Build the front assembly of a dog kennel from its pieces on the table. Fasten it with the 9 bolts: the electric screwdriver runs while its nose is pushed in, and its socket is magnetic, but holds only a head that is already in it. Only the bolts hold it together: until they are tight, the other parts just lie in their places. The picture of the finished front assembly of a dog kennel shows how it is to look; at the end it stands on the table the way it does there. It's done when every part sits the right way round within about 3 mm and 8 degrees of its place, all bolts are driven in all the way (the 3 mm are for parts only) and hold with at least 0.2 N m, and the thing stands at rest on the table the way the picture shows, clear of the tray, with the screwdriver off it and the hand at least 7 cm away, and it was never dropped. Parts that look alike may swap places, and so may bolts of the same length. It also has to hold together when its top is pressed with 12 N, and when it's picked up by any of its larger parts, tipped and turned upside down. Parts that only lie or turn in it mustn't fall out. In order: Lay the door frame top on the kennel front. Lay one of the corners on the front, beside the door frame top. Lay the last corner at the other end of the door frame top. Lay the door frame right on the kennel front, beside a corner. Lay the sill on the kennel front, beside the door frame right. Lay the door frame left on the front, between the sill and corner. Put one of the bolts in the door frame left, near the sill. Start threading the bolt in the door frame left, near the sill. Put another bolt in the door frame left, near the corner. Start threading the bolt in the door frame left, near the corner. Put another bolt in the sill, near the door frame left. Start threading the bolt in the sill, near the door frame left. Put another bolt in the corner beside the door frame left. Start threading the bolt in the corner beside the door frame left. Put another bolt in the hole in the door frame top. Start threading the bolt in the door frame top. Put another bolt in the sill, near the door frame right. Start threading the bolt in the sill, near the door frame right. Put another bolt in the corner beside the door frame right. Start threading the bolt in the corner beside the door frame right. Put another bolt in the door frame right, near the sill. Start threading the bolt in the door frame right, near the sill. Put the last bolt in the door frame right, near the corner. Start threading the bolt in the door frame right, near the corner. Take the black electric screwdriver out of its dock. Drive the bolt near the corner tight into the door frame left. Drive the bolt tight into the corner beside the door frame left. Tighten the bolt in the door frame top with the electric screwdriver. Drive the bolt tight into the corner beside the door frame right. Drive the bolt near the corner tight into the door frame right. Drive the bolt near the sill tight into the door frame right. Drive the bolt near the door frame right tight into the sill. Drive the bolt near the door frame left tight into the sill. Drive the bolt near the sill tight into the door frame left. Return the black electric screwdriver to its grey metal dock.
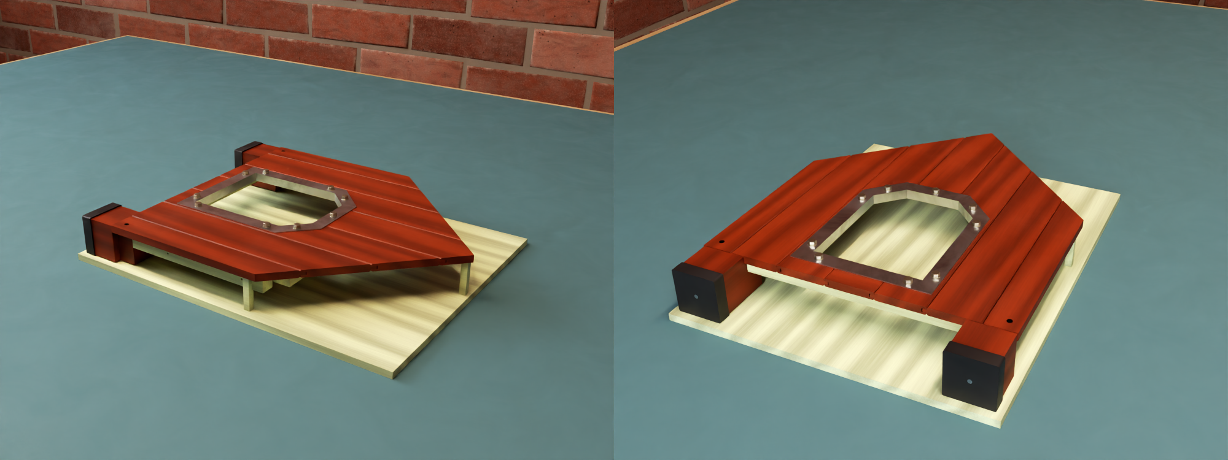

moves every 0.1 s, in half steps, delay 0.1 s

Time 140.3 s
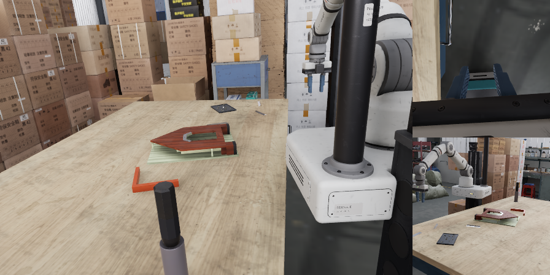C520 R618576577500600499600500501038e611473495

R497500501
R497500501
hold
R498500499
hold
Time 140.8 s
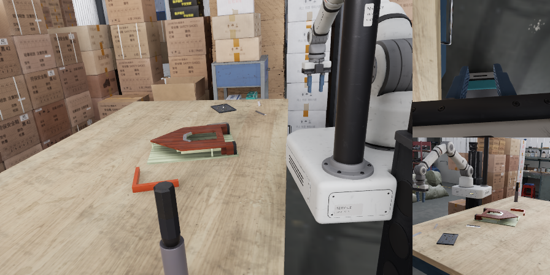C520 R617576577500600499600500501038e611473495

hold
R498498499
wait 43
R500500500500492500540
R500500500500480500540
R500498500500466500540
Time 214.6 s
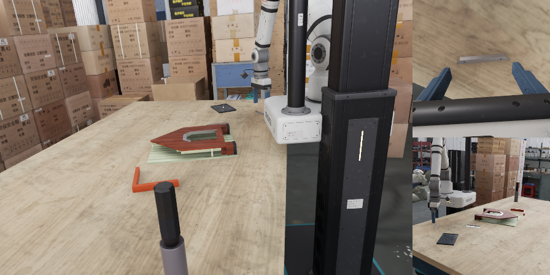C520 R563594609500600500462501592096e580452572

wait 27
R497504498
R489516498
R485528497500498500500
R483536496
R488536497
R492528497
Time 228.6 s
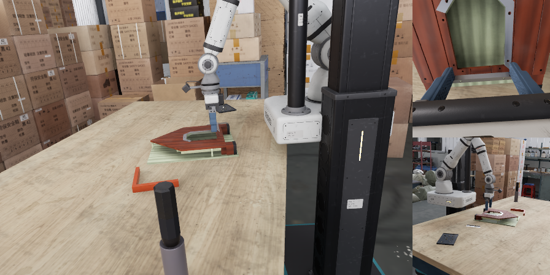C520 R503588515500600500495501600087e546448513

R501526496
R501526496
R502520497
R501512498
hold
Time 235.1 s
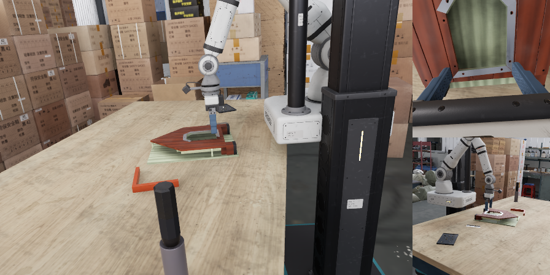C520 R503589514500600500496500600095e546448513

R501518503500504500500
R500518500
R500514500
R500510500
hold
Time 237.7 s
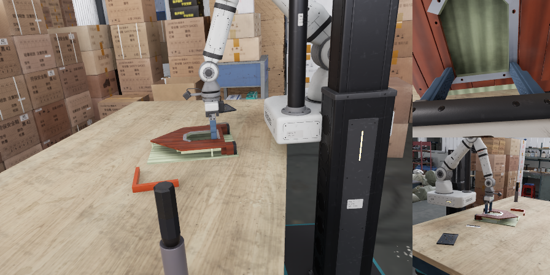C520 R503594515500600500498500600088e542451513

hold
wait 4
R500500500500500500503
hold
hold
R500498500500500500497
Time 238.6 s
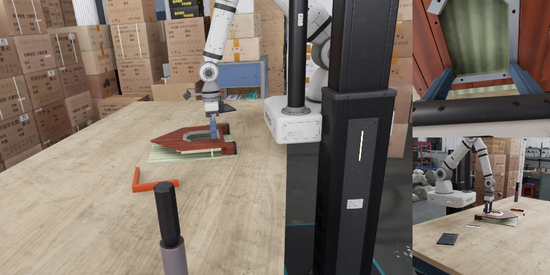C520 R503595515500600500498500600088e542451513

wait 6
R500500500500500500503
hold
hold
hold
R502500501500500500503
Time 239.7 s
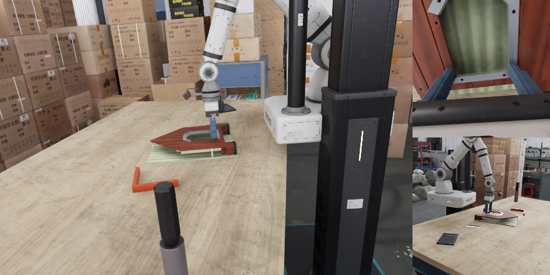C520 R503594515500600500498500600088e542451513

R502500501500500500497
R500500500
hold
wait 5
R500500500500500500503
hold
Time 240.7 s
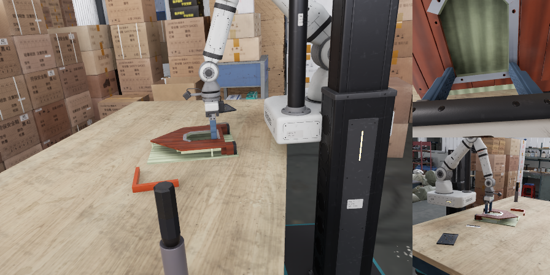C520 R503595515500600500498500600085e542451513

hold
R500498500500500500497
hold
R500500500
hold
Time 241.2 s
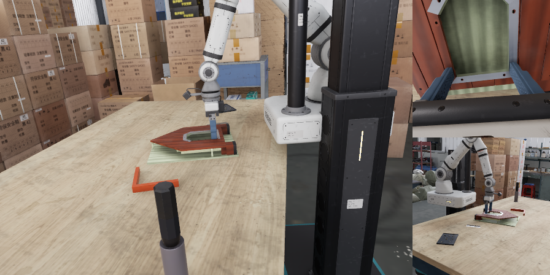C520 R503594515500600500498500600086e542451513

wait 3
R500500500500500500503
hold
hold
R500498500500500500497
hold
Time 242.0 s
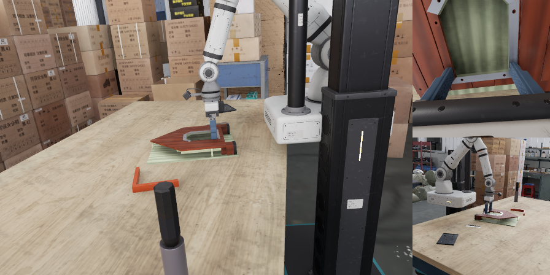C520 R503595515501600500498500600088e542451513

hold
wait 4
R500500500500500500503
hold
hold
R500500500500500500497
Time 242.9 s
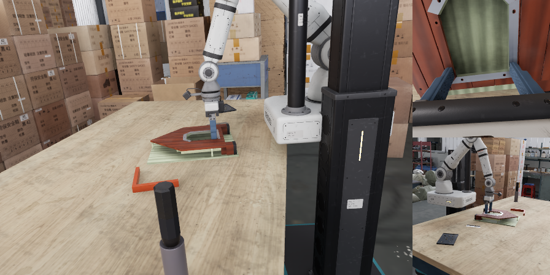C520 R503594515501600500498500600088e542451513

hold
hold
R502500501500500500497
R502496501
R500490500
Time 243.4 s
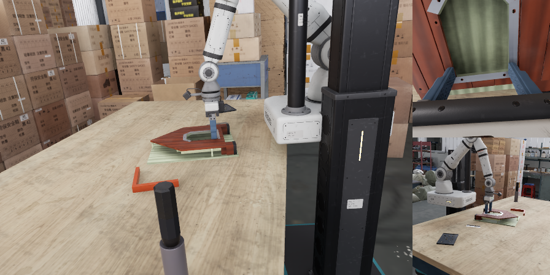C520 R503594515501600500498500600084e542451513

R498482499
R498476499
R500476500
R500480500
R502488501
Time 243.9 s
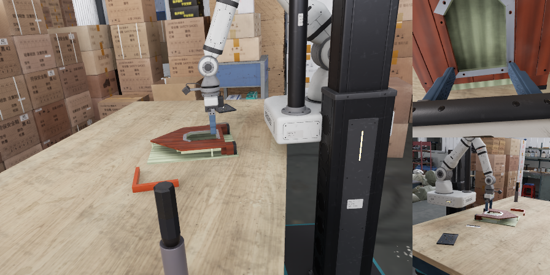C520 R503589515500600500498500600084e545448513

hold
hold
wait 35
R497498508500506500460
R494492520500514500460
R491490542500528500460
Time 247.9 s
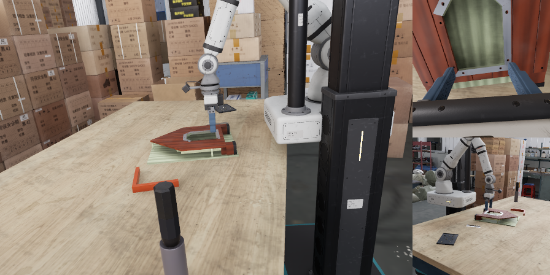C520 R503588516501600500501500600082e546448513

R488492564500542500460
R488496586500554500467
R490496600500562500500
R495498608500568500500
R501500609500570500500
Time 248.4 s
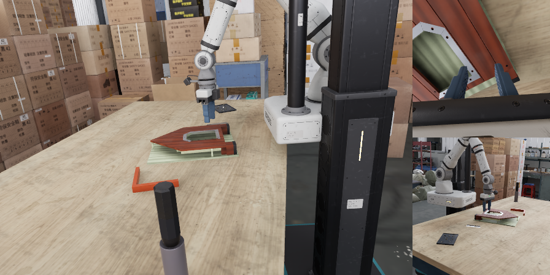C520 R500586536501600499545500589037e547448524

R505502610500568500500
R510502610500566500500
R515504607502564501500
R518506602503562499500
R521512587501552498500
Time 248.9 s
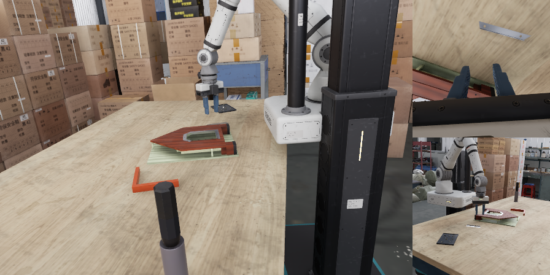C520 R503587565500600499589501546036e549451540

R520522567500540500500
R514530543500526500500
R507530522501514498500
R503522507
R502510501502500501500
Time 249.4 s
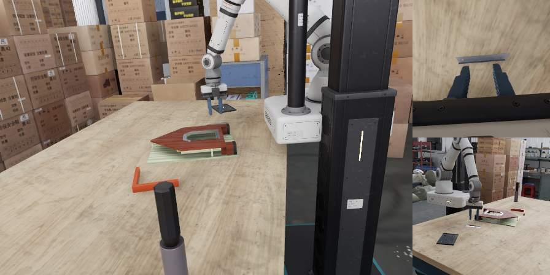C520 R507594578501600499598500520036e548457551

hold
hold
hold
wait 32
R499504497
R501514491500502500500
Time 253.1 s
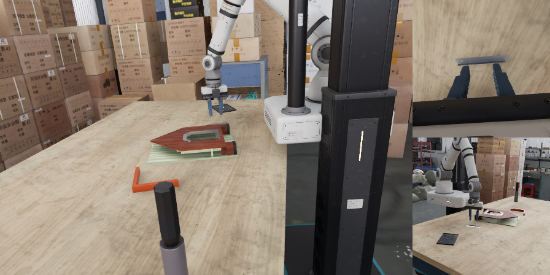C520 R507594578500600499598500521036e547457551

R502524487
R503532485
R503530488
R502522494
R499514497
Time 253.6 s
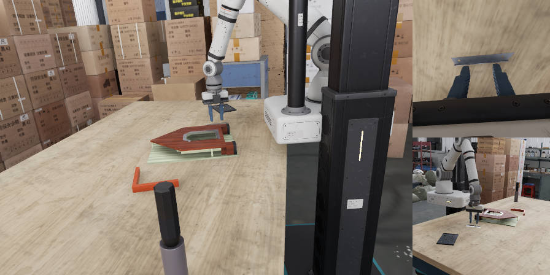C520 R507601575500600499598500520036e544461551

hold
hold
hold
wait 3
R501502498
R501504498
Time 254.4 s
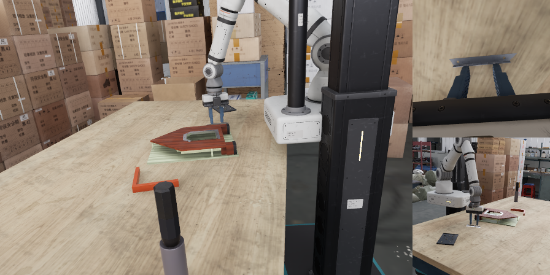C520 R507602575500600499598500520036e543461552

R500506500
hold
R502504501
R502504501
R500500500
hold
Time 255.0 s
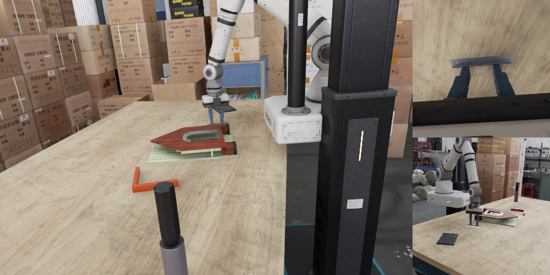C520 R507603575500600499598500520036e543462552

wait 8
R502502501
hold
R501504498
R503504495
R502506494
R502508494
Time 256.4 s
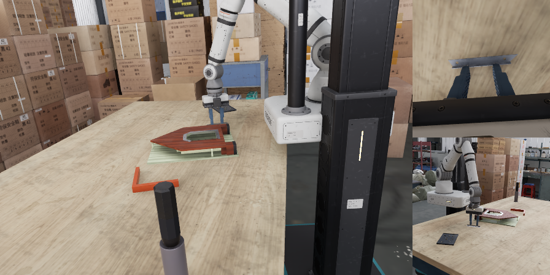C520 R507603574500600499598500520035e543462552

R502508497
R502508497
R501506498
R501498496
R501494496
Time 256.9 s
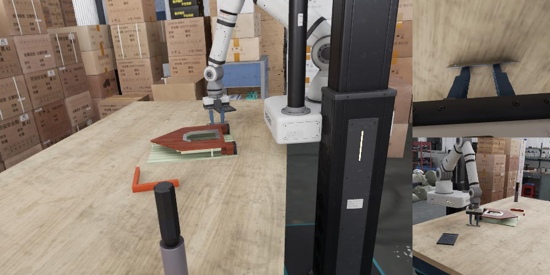C520 R508605573500600499598500520036e542463552

R501488498
R501482498
R498480506
R497484519
R493492532
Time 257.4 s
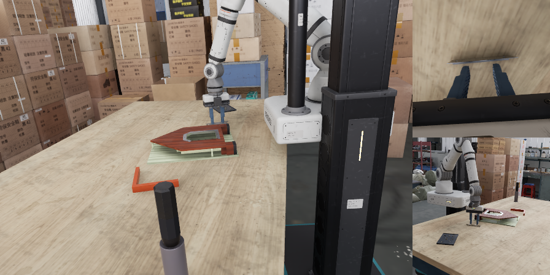C520 R508601574500600499598500520036e544460551

R493502536
R494508527
R497512515
R501512503
R502506494
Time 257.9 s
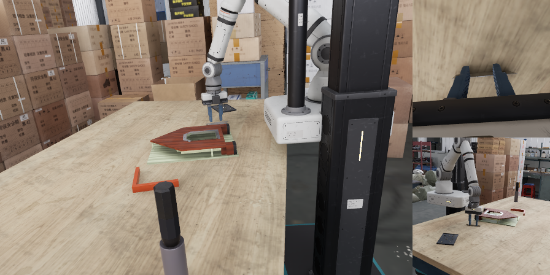C520 R506603580500600499598500520036e543463555

R501500491
R501498491
R502498494
R501498496
R501498496
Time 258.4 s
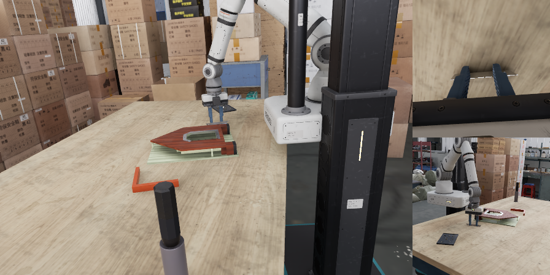C520 R507603578500600499598500520036e543462554

R501498496
R501498496
R502498494
R502500494
R503500492
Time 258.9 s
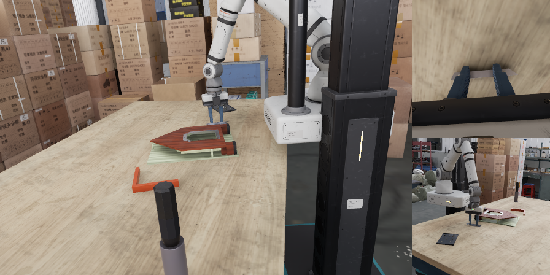C520 R507602577500600499598500520036e543462553

R503500492
R501500491
R501500491
R501500491
R502500489
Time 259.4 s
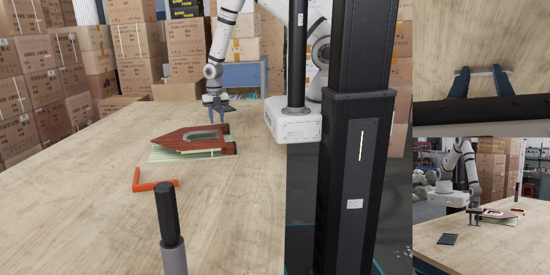C520 R507602575500600499598500520036e543461552

R502500489
R502496494
R500490500
R499484504500500500540
R499482509500500500540
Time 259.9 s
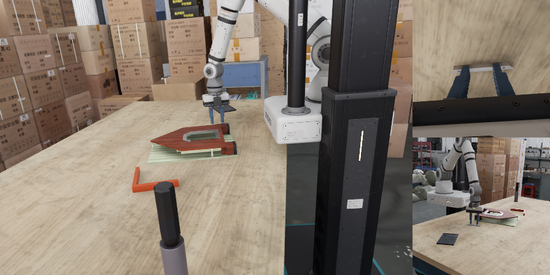C520 R508601573500600499598500520036e544460551

R498484511500500500540
R497488508500500500540
R499492504500500500540
R502496501500500500540
R500498500
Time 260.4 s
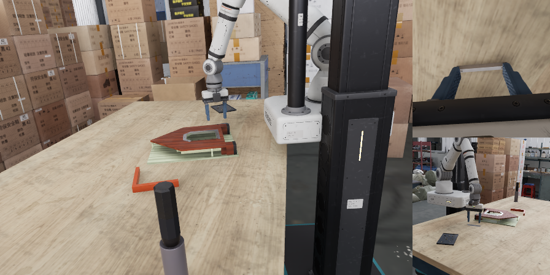C520 R507598575500600499598500520075e546459551

hold
hold
hold
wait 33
R500502500
R500508500
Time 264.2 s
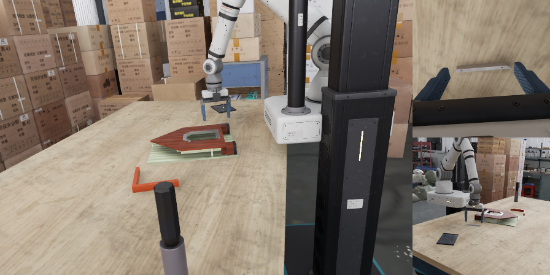C520 R507598575500600499598500520102e546458550

R500516500
R501524503
R501526503
R501520503
R500514500
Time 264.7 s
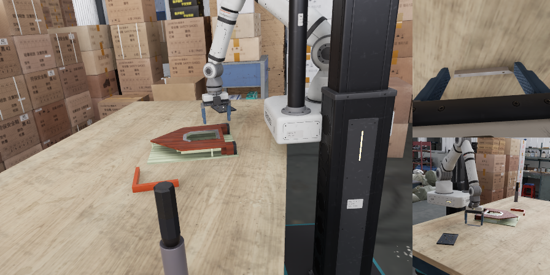C520 R507602576500600499598500520102e543462552

hold
R500502500
hold
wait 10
R500502500
R500504500
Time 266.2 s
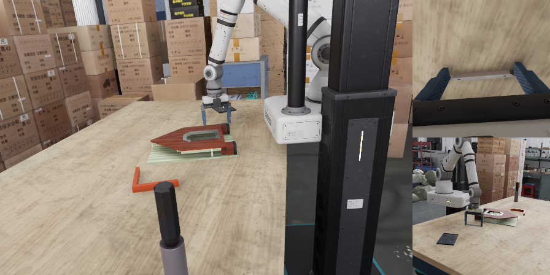C520 R507604576500600499598500520102e542463553

R498506499
R500506500
R501506498
R500500500
hold
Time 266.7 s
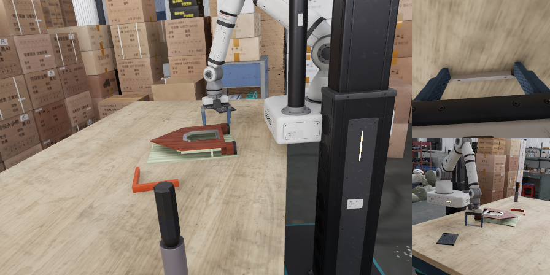C520 R507605576500600499598500520102e542464553

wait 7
R503500499
R502500501500502500500
R502500501500502500497
hold
R500500500
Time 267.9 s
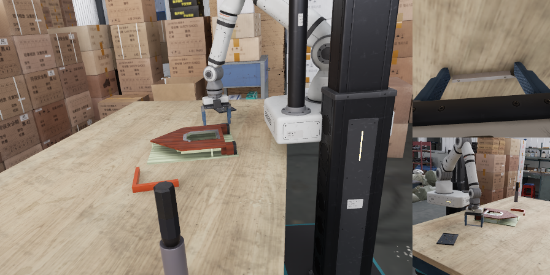C520 R507605576500600499598500519099e542464553

R500500500500500500497
hold
R500500500500500500497
hold
R500500500500500500497
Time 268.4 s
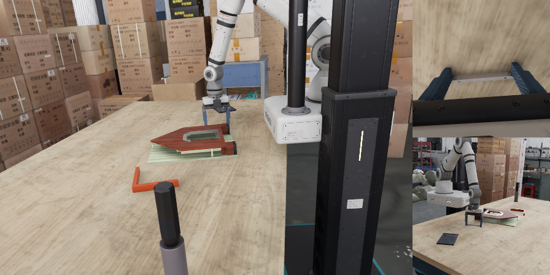C520 R507605576500600499598500519092e542464553

hold
hold
hold
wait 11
R500494500
R500486500
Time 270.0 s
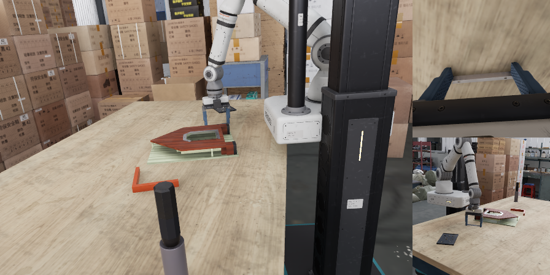C520 R507605576500600499598500519092e542464553

R500472500
R500460500
R497448493
R495440487
R487444472500502500500
